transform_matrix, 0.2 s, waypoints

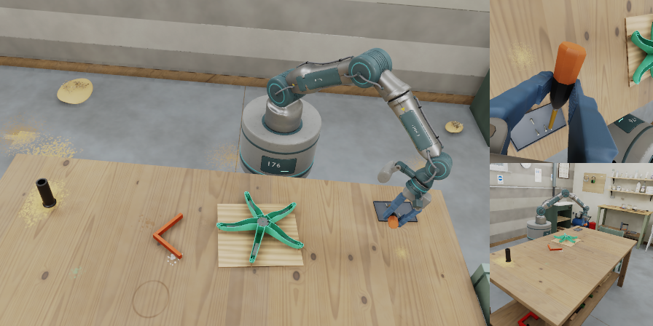R 508 369 110, 13 -41 -90, -43 -84 32, 31. Base. Camera 1503 -129 1283, -71 -1 -70, -6 100 6
matrix: 0.893 -0.428 0.135 0.508 -0.343 -0.845 -0.410 0.369 0.290 0.320 -0.902 0.110; gripper: 0.031
base: 0.000 0.000 0.000

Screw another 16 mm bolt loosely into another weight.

matrix: 0.944 -0.317 0.088 0.522 -0.279 -0.912 -0.300 0.373 0.175 0.259 -0.950 0.095; gripper: 0.022
base: 0.000 0.001 0.000
